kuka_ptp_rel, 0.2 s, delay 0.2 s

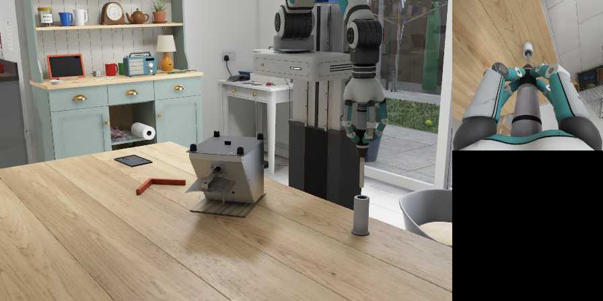R joints -65 46 85 1 48 -36, 311 561 265, -1 1 -100, -18 98 1, 25, tips 0 -21 146, 20 -7 146, 12 17 146, -12 17 146, -19 -6 146. Torso joints 835. Base. Camera 1339 1481 571, -54 -81 -24, -83 56 -2

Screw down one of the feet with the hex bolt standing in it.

PTP_REL {A1 -0.02, A2 0.02, A3 -0.08, A4 0.00, A5 0.06, A6 0.02}
GRIP(10.3)
SET_index({index_x 0.0, index_y 1.1, index_z 0.0})
SET_ring({ring_x 0.0, ring_y 1.1, ring_z 1.0})
SET_little({little_x 1.1, little_y 1.2, little_z -1.1})
